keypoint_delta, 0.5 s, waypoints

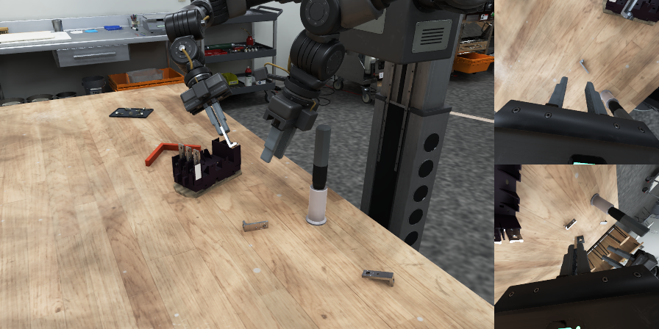R -59 353 901, 42 70 -58, 88 -48 6, 4. L 50 342 739, -35 94 3, 58 19 79, 34. Base. Camera 540, 0 44 90, 100 1 0

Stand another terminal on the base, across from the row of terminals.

R532464529459543556453561568 L550523423556506498564522490 B500500501
